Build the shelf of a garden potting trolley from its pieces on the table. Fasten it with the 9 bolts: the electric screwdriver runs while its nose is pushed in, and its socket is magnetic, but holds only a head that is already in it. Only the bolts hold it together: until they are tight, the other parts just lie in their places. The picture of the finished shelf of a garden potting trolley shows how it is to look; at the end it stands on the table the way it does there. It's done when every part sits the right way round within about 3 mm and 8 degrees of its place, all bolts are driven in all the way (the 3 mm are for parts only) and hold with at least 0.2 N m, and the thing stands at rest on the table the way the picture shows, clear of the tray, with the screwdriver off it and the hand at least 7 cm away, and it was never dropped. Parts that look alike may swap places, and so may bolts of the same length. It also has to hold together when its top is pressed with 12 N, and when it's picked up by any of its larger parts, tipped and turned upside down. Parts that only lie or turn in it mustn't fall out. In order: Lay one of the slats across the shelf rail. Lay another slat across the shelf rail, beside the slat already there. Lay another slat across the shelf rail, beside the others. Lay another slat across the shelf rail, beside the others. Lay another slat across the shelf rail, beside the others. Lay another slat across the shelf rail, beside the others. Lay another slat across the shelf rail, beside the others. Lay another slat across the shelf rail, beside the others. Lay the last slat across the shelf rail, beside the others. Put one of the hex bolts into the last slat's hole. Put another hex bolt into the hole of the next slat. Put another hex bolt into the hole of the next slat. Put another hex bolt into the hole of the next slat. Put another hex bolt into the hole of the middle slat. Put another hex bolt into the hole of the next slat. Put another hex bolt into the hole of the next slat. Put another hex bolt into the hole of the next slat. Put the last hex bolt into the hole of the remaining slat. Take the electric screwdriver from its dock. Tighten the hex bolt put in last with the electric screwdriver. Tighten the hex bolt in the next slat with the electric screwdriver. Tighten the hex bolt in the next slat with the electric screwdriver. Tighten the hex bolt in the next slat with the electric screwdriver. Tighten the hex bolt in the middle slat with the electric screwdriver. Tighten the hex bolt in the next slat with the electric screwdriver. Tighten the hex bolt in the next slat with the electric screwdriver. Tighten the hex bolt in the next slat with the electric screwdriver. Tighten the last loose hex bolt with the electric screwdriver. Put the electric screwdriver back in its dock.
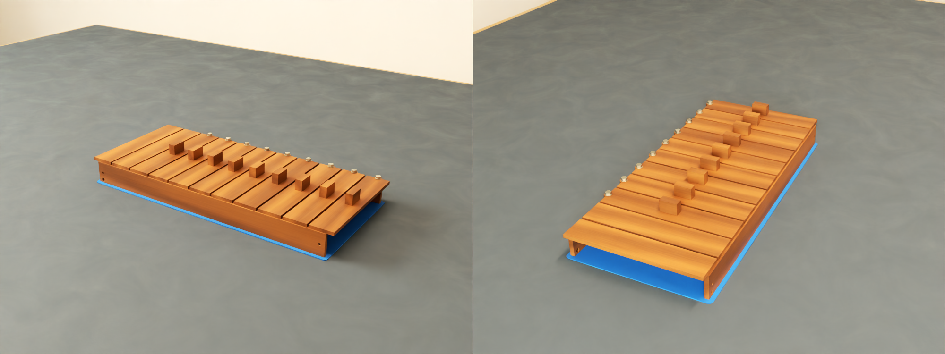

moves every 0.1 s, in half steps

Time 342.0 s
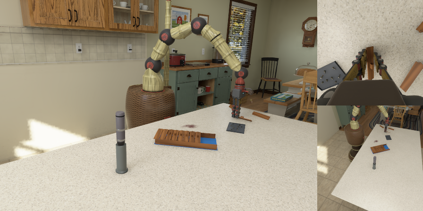C516 R637615606500600500573500569027e567472635

R495502496500500500507
hold
R495496498
hold
R496494500
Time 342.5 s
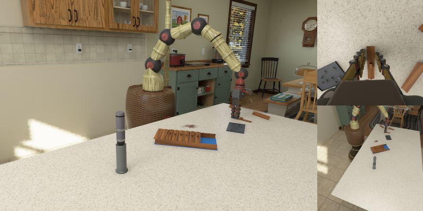C516 R636616605500600500573501569034e567473634

R498484501
R501476497
R509472488
R517476477502500499488
R521482472
